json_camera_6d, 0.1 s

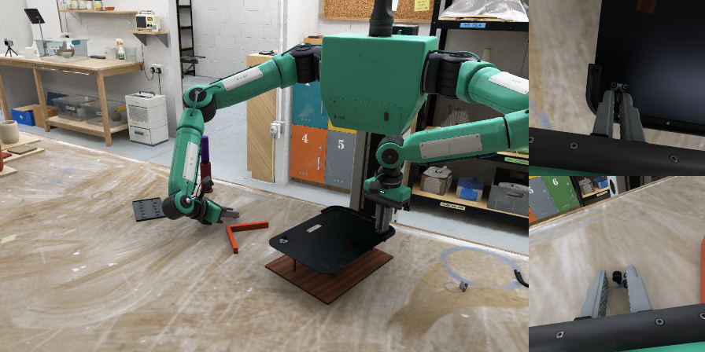R -104 118 1376, 70 16 70, 64 29 -71, 22. L 315 132 1141, -1 93 38, -69 -28 67, 8. Base. Camera 650, 1 -92 -38
{"right": {"position": [-0.104, 0.118, 1.376], "rotation": [0.317, -0.943, -0.104, 0.643, 0.294, -0.708], "gripper": 0.022}, "left": {"position": [0.315, 0.132, 1.141], "rotation": [-0.722, 0.257, -0.643, -0.692, -0.278, 0.666], "gripper": 0.008}, "base": [0.000, 0.000, 0.000]}

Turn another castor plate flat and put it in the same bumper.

{"right": {"position": [-0.104, 0.117, 1.377], "rotation": [0.319, -0.942, -0.102, 0.641, 0.294, -0.709], "gripper": 0.022}, "left": {"position": [0.315, 0.132, 1.141], "rotation": [-0.722, 0.256, -0.643, -0.692, -0.277, 0.666], "gripper": 0.008}, "base": [0.000, 0.000, 0.000]}
